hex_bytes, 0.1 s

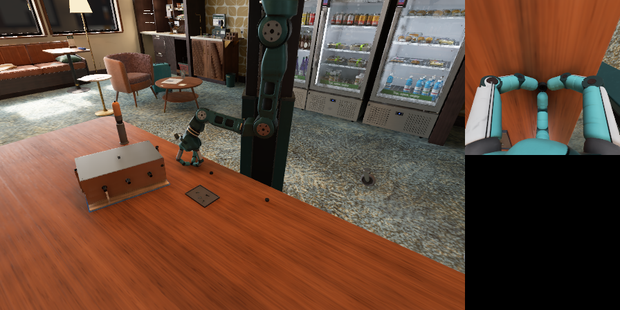R -181 619 981, 1 100 0, 93 0 37, 19, tips 0 -18 136, 15 9 136, -15 9 136. Base. Camera 616, 0 50 87, 100 -1 0

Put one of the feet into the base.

8017FE807800800800DE0800800800800800800800800800800800800
